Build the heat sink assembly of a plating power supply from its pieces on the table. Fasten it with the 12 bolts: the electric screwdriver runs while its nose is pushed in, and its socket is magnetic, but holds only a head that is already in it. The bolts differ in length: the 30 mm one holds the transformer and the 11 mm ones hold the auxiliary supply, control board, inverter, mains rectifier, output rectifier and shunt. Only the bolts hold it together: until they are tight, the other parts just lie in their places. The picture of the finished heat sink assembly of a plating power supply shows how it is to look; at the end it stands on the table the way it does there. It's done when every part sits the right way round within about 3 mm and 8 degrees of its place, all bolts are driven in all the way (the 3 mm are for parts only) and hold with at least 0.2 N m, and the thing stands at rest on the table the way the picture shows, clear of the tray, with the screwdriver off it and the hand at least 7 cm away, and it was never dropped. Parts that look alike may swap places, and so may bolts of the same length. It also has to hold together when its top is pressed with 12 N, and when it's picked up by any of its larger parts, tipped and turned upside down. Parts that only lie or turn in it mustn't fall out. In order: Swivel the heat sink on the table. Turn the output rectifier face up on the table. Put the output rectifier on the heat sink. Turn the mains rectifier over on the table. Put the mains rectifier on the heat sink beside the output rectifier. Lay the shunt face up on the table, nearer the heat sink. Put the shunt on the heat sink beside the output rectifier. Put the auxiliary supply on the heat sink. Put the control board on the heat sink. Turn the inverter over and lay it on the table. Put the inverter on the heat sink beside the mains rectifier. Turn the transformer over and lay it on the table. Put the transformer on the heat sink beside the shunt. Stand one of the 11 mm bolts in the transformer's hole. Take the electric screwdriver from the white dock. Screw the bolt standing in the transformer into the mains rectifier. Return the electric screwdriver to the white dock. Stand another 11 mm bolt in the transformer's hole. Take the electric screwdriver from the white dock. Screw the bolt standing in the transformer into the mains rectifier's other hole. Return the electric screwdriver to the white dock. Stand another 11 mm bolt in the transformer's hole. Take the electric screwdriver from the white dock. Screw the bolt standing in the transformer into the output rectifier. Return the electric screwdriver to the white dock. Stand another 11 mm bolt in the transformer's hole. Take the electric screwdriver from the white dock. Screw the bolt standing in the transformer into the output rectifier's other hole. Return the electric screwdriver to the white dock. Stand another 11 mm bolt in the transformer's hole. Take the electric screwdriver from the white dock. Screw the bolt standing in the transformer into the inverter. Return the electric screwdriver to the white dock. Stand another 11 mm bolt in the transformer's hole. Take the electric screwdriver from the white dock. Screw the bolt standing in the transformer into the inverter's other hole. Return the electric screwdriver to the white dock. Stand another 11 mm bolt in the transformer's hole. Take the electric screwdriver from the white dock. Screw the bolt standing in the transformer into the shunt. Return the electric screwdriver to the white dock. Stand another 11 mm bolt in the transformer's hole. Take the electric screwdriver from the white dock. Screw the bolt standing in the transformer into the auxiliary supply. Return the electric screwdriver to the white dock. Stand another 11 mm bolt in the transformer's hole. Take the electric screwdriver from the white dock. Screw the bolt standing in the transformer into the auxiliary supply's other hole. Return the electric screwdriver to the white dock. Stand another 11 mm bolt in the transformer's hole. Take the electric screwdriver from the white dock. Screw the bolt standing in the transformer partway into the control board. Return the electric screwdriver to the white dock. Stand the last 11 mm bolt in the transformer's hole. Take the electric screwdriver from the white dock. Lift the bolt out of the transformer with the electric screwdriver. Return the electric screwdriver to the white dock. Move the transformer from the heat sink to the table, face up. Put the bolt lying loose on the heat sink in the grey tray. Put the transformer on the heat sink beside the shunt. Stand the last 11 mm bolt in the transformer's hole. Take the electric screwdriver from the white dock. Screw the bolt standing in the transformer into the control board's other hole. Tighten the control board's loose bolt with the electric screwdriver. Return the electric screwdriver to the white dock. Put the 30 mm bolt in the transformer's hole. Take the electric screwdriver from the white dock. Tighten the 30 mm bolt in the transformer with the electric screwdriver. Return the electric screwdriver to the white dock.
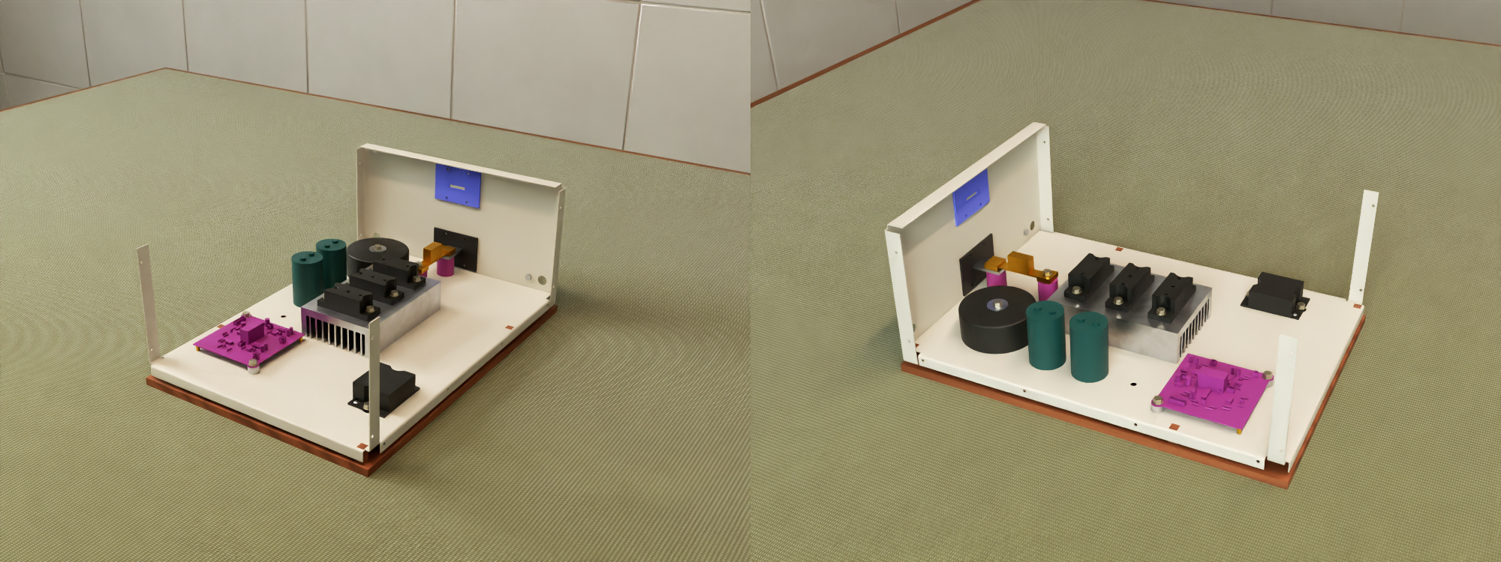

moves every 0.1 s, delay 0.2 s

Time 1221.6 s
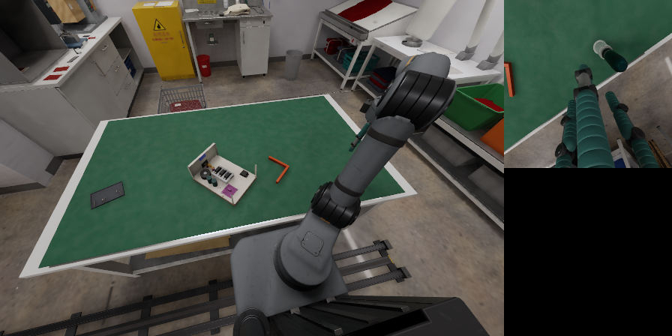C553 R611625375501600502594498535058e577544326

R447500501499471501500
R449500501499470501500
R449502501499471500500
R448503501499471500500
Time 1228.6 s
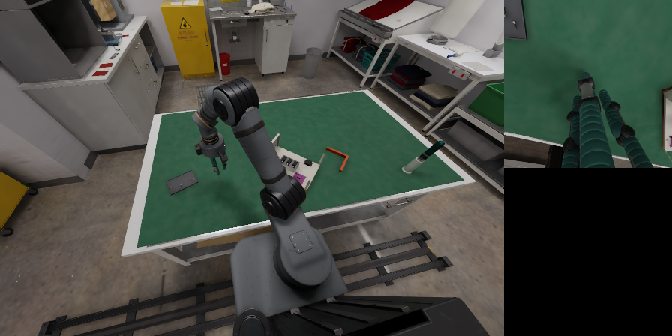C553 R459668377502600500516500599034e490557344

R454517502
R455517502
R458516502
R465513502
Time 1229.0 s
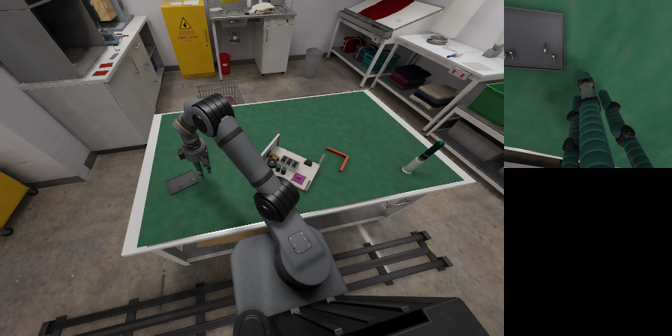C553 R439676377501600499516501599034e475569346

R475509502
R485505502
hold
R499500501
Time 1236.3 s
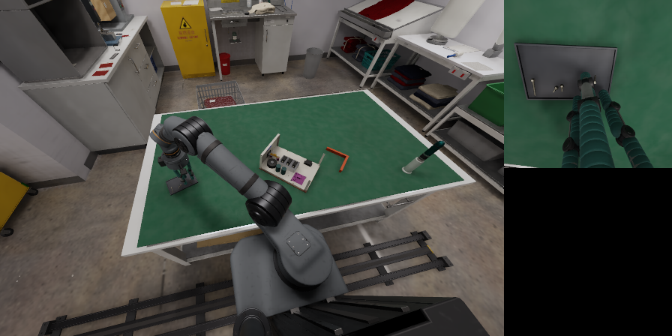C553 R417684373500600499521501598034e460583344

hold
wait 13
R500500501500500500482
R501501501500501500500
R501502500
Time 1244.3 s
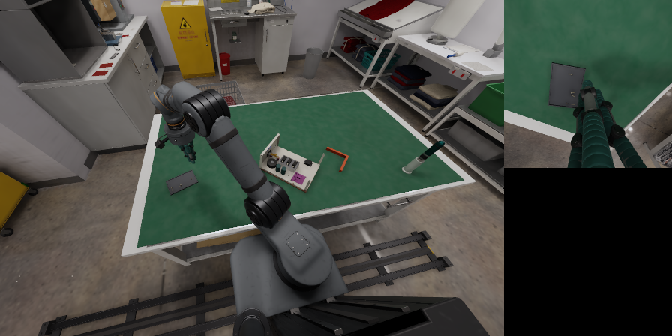C553 R433649377500600500600500495009e475560339

B499483500
B499472500
B500462500
B499453500
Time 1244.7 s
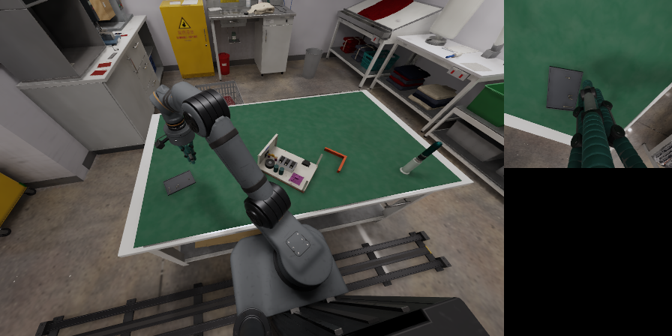C553 R433650377500600500600500495009e474560339

B499446500
B499441501
B499437501
B499434500
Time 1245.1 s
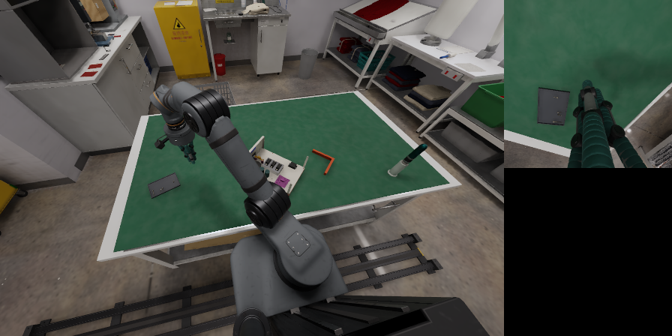C553 R433649377500600500600500495009e472560338

B498434500
B499435500
B499437500
B498441500
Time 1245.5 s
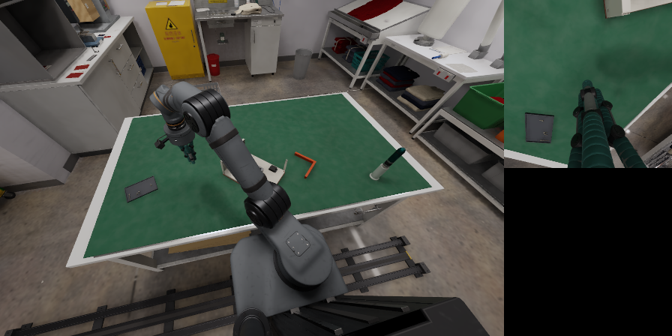C553 R433649377500600500600500495009e471560338

B499448501
B500455501
B499463500
B499472500
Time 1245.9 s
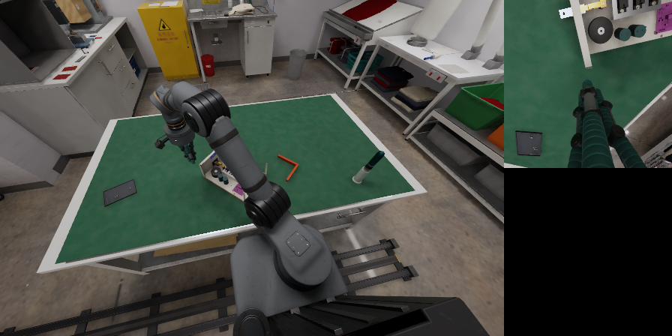C553 R433649377499600500600501495009e472560338

B500482500
hold
hold
R498501500500500499500
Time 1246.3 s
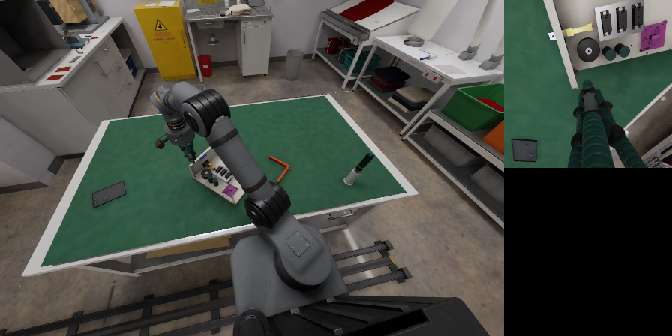C553 R433649377499600500600501495009e474560339

R500500500
hold
hold
hold
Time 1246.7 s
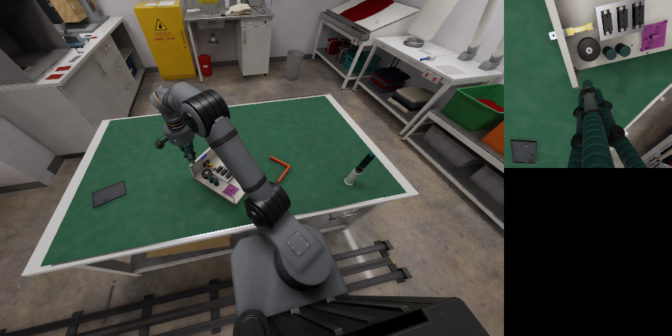C553 R433649377500600500600500495009e475561339

hold
hold
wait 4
R501500499502500498500
R503500498506500496500
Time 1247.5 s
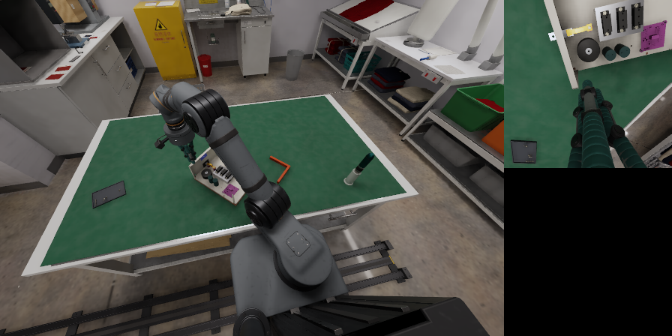C553 R433649377500600500600500495009e475561339

R504500496513500491500
R505499496521501486500
R504499496528500481500
R504498499533500478500
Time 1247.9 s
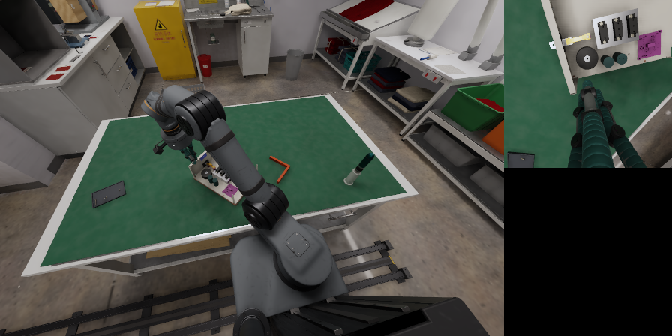C553 R434650376507599509600493494009e473559334

R506500503533500479500
R507503506529500481500
R508510508522500486500
R507520508515499491500
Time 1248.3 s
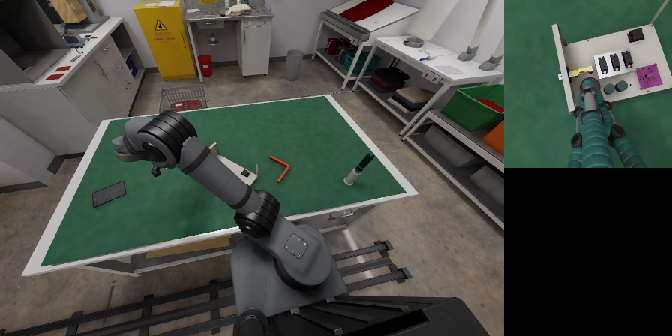C553 R438650377537576554593467483009e459561319

R506527508508499494500
R506531507504500497500
R505531506502500499500
R504529505502500499500
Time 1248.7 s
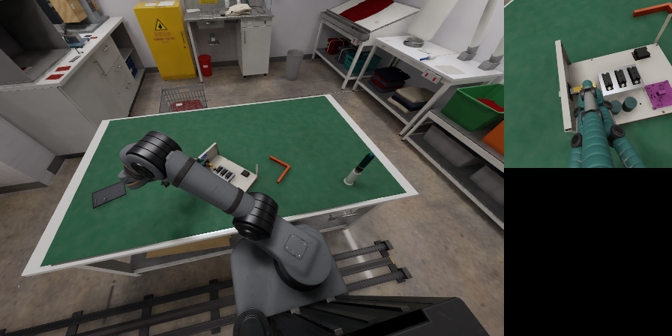C553 R441659380545559567588459476009e447573316

R502522503
R501515502
R501507501
hold
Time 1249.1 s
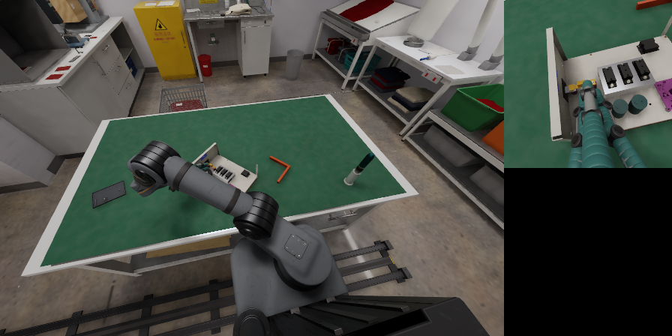C553 R442670382546556569587458475009e443582318

R500500500
hold
hold
hold
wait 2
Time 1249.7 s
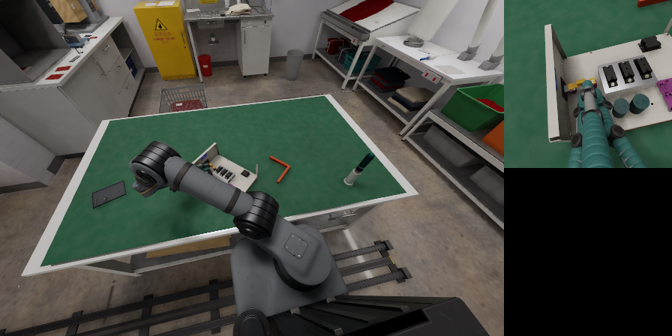C553 R442671382546556569588459475009e443583319

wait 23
R500500500501500499500
R499501500502500499500
R498502499503500498500
R498502499504499497500
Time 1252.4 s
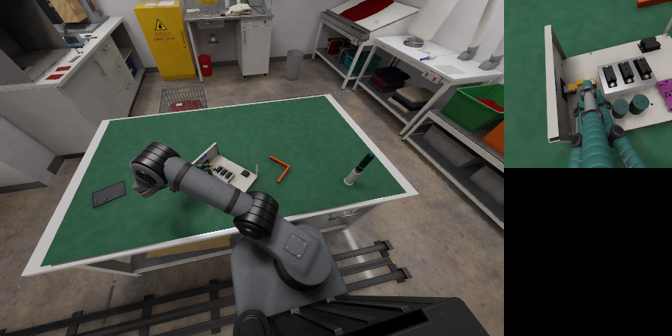C553 R442671382547555569587458475009e442584319

R499503498505499497500
R498503499506500497500
R499504499506500497500
R499504499505500496500
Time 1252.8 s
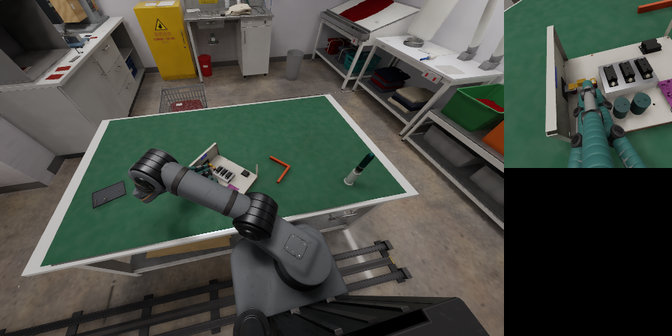C553 R442672382548550572586457473009e440588317

R498503498505499496500
R498503498505499497500
R498504499505500497500
R499504499504500497500
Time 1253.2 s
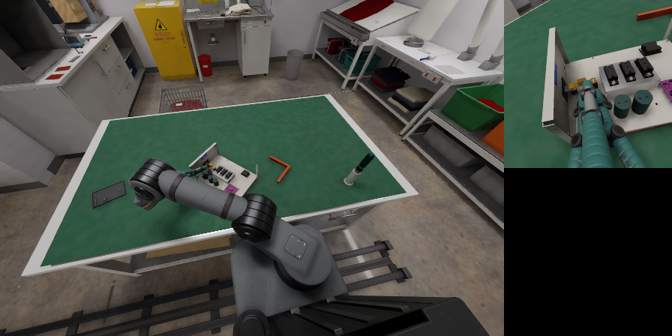C553 R441674381550540577583454469009e437595315

R499504499503499498500
R500503500
R500502500501500500500
R500502500
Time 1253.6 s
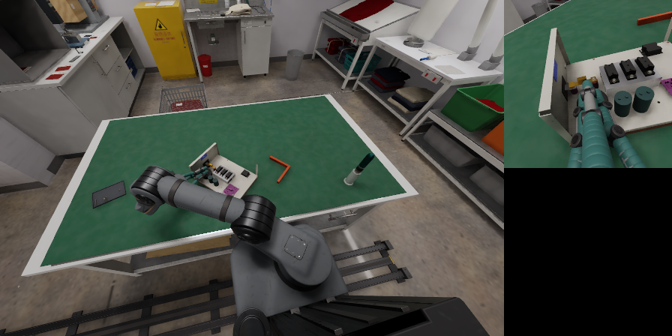C553 R441676381551534579582453467009e435601313

hold
R500501500
hold
R501501501
hold
R500501500
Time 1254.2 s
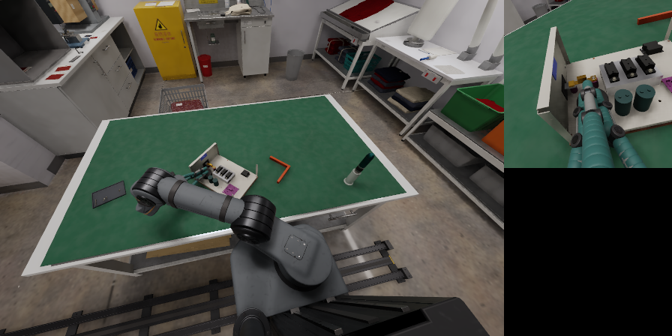C553 R440676381551534579582453467009e434603313

R500502500
hold
R500501500
hold
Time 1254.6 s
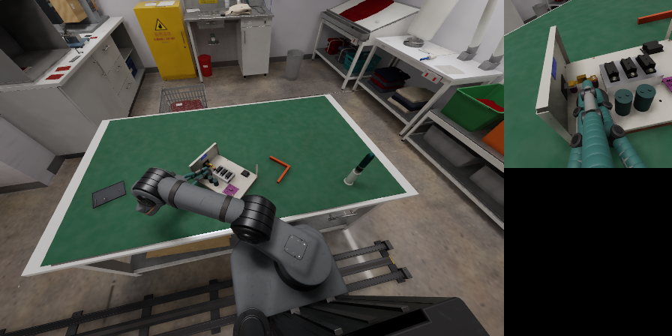C553 R441677381551534579582453467009e434603313

R500501500
hold
R500500500
hold
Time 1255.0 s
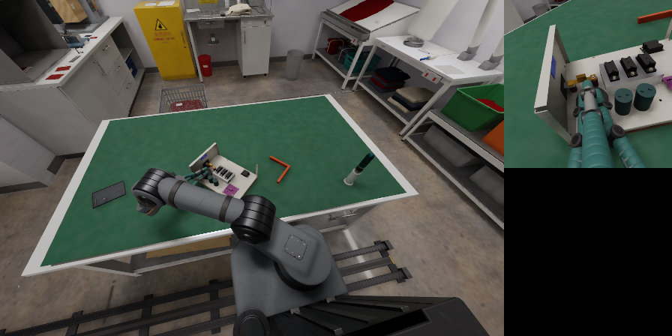C553 R441677381551534579582453467009e434604313

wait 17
R500500500500500500505
hold
hold
hold
hold
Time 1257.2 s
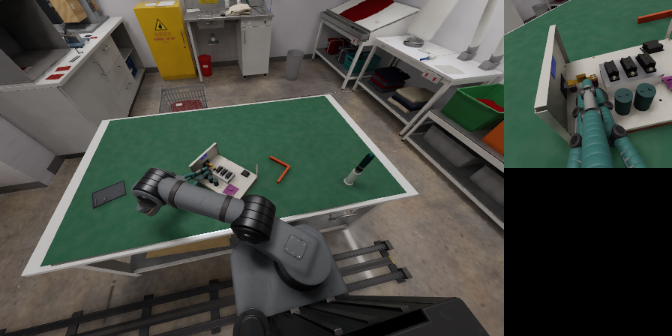C553 R441677381551534579582453467015e434604313

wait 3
R500499499
R499497499
R498495498500500500506
R498491496
R498486495
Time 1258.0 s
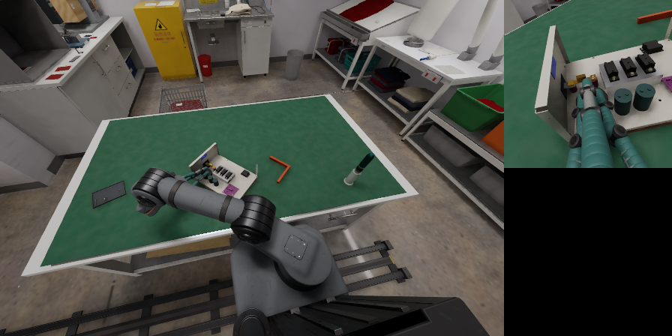C553 R441677381551534579582453467014e434603313

R502478495498500501500
R507471496496500502540
R515465498495501503540
R521462500493501504536
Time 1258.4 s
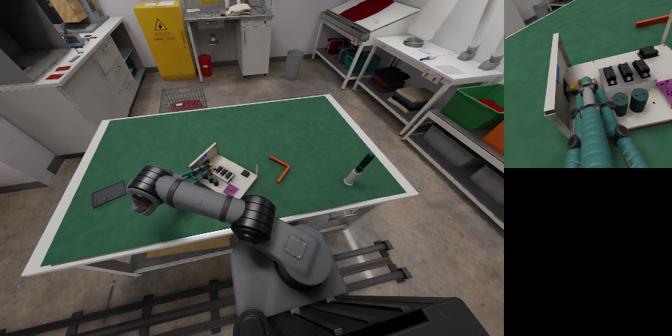C553 R440671379551535579582453468020e435596312

R525460500492501505500
R527459499491501505500
R528459499491501505500
R528459500491501505500
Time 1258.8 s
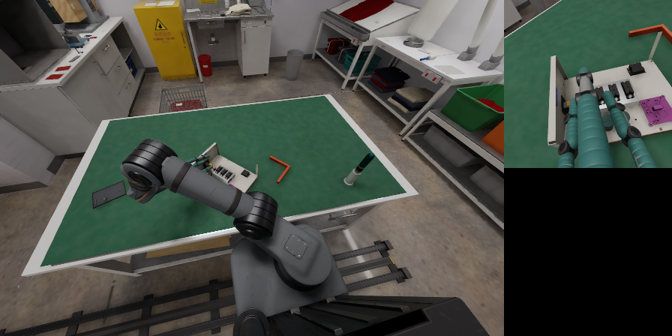C553 R448654378548546575585456472053e447573313

R528460500491501506500
R529462499491501506500
R532468499490501506500
R535476499488501506500
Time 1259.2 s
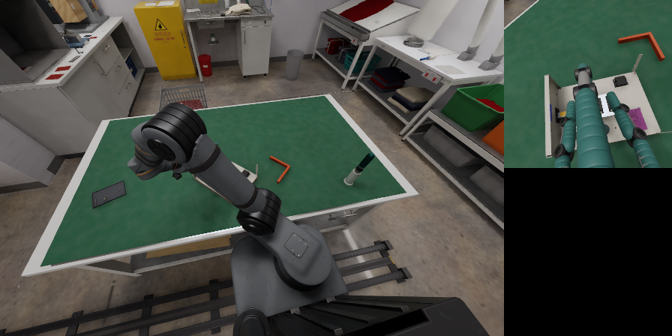C553 R461636378543561567589461479062e469551313

R541486500486501508500
R546495499484501509500
R548499498483501510500
R548500498483501510500
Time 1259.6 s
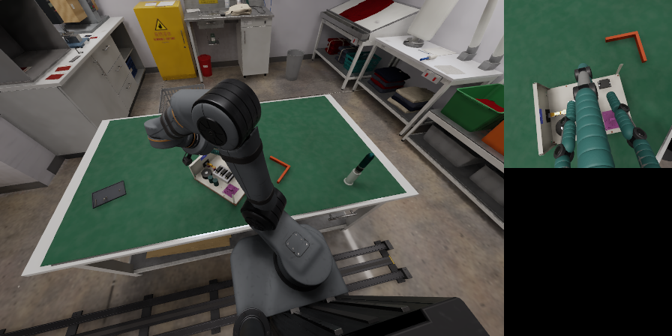C553 R476626377535576555594468485061e496541312

R549500498483501510500
R549501498483501510500
R548501498485500510500
R548500498486500509500
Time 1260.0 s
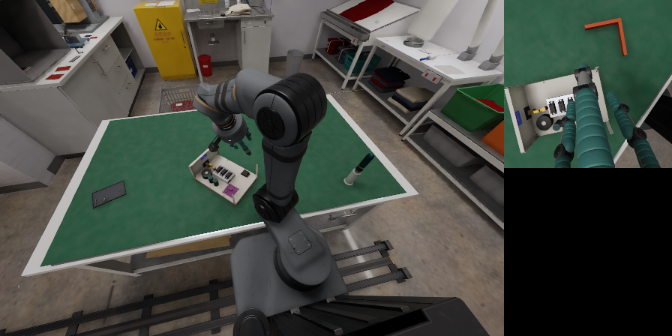C553 R497626376522592533598480492061e519539310

R550500498489500507500
R550501498492500505500
R550501498494500503500
R550500499495500502500
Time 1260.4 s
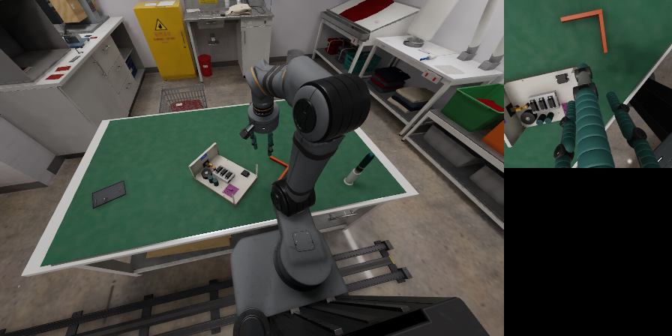C553 R518626375508599513600493495061e534539312

R550500499496500502500
R550501499496500502500
R550501498496500501500
R549500499497500501500
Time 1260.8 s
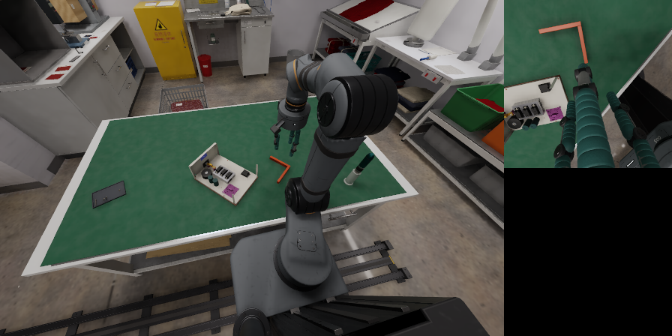C553 R540626375503600506600498495061e543539313

R549500500498501501500
R550501500498501501500
R550500500
R550500500
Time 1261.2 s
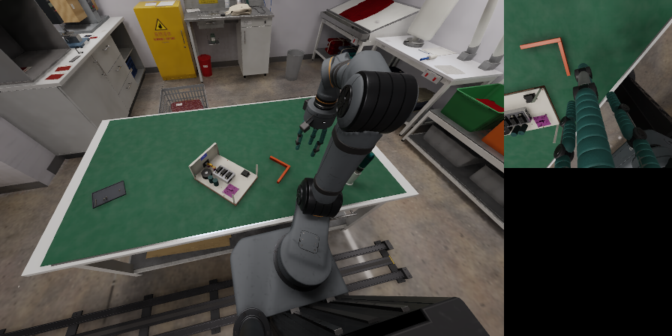C553 R562626374499600501600501495061e553539317

R550499500
R550499500
R550500500
R551500500
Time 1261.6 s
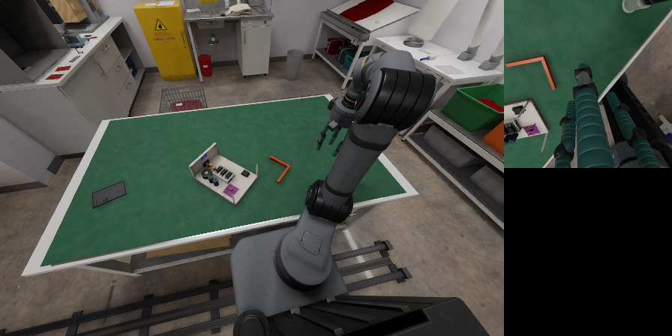C553 R584626375499600500600501495061e563541321

R551500500
R551501500
R550502499
R549502499
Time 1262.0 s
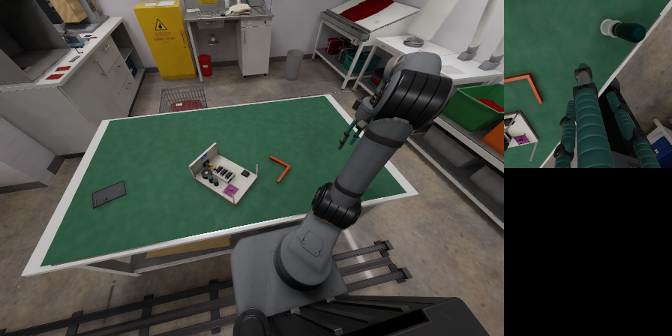C553 R606626375499600500600501495061e576544325

R541505500
R532510500
R520511500
R509509500
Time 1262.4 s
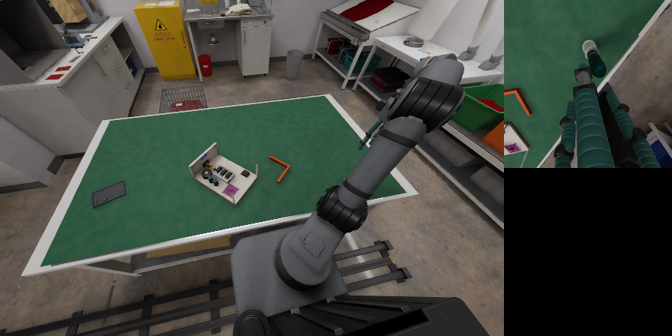C553 R627627375498600500600502495061e589550330

R503505500
R500502500
hold
hold
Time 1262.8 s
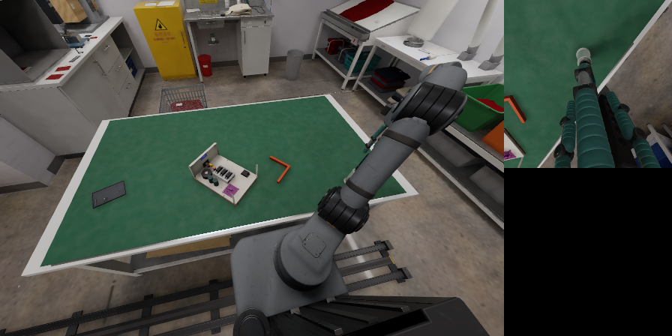C553 R632631374499600500600501495061e593552331

hold
hold
R500500500500500500495
R500503500
R499506499
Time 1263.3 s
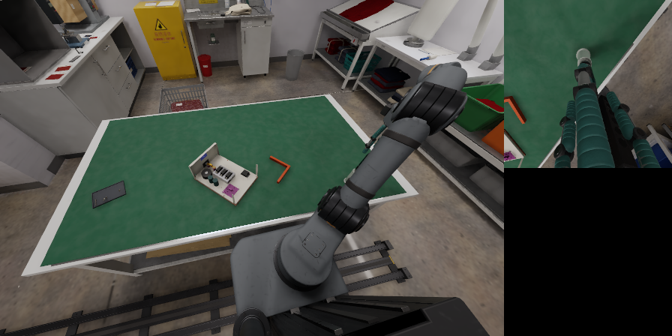C553 R632631374499600500600501495061e593552331

R499514499500500499505
R500521499
R500529500501500499500
R500535500
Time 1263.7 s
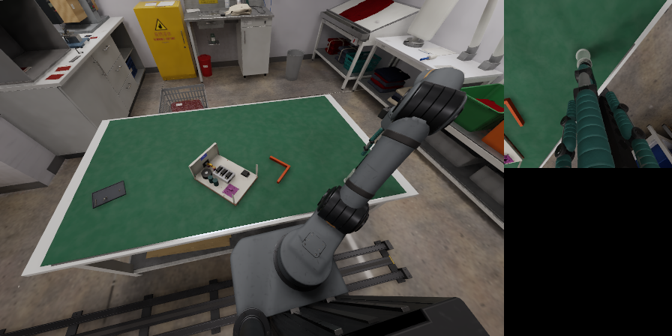C553 R632636374500600500600500495056e593552331

R500535500
R500533500
R499527500
R500520500
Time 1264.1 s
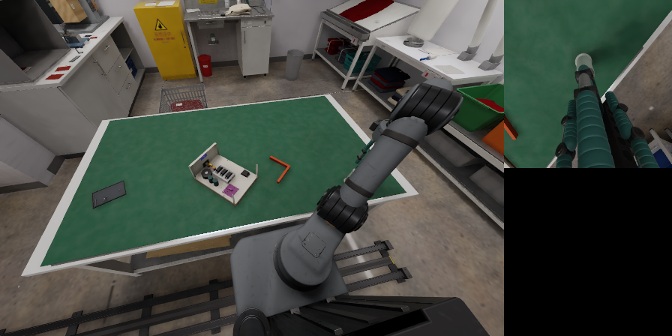C553 R632650374500600501600500494057e594554333

R500513500
R500507500500500500460
R500503500500500500460
R500502500500500500460
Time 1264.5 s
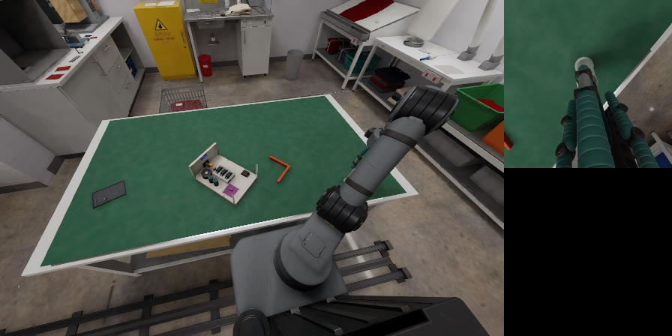C553 R632659374501600501600500495056e596556335

R500501500500500500460
R500500500500500500463
hold
hold
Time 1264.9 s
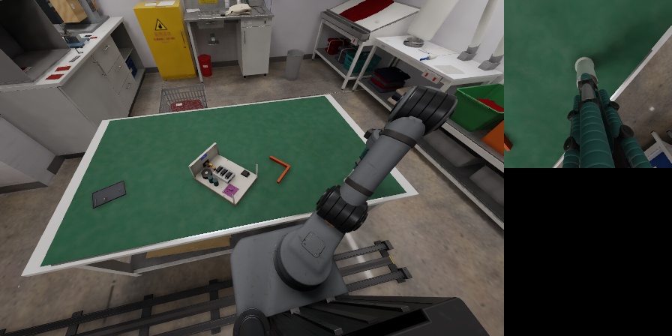C553 R632659374500600501600500494030e597557336

hold
hold
hold
hold
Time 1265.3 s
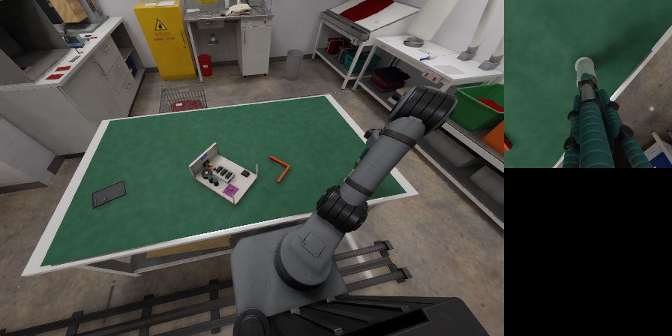C553 R632659374500600501600500494030e597557336

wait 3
R500498500
R500496500
R500491500
R500485500
R500478500
R500472499
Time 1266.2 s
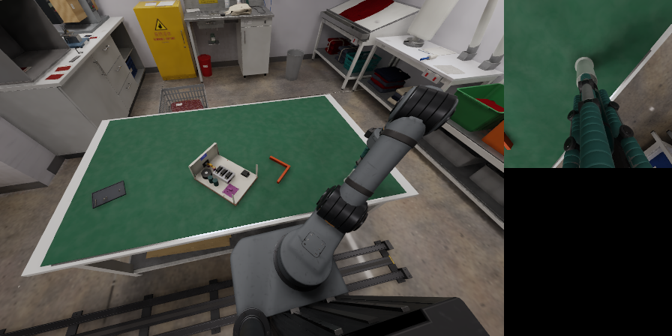C553 R632658374500600501600500494030e596556335

R499468499
R500465500
R500467501
R500472500
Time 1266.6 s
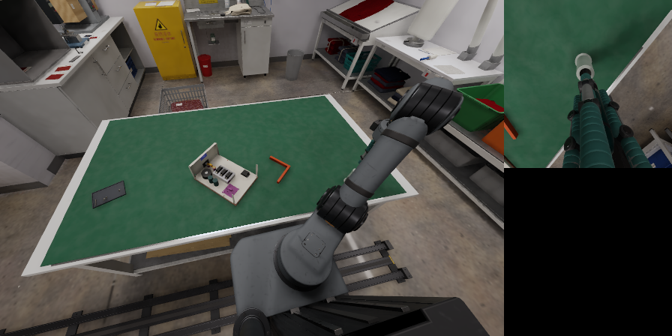C553 R632646374501600501600499495030e593553332

R500480500
R500486500
R500493500
R500497500
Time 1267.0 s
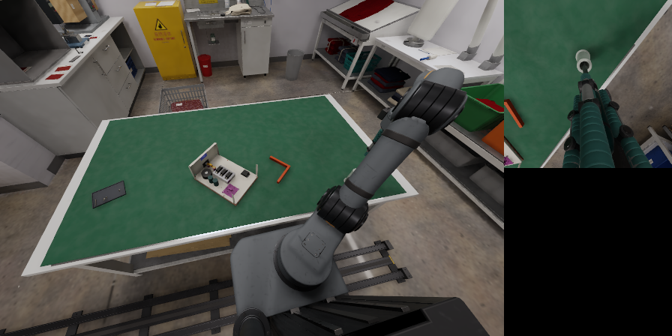C553 R632634374500600501600500495030e592551330

hold
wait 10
R497499500
R491498500
R481496501
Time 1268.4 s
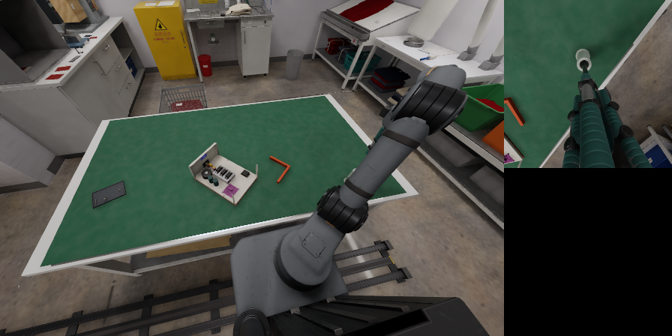C553 R632632374500600501600500495030e592551330

R469494501
R460492501
R454491502
R451491502
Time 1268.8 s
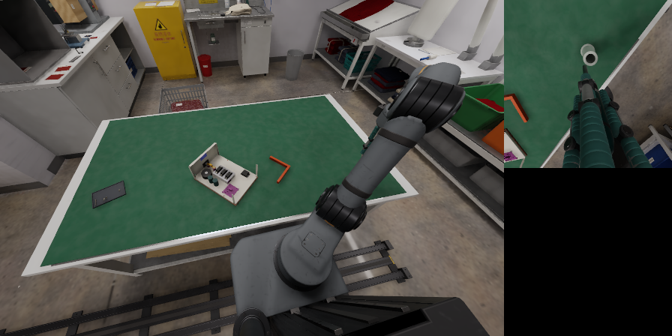C553 R624631374501600501600500495030e586548329

R450493502
R450495501
R450497502
R449499502e478495493
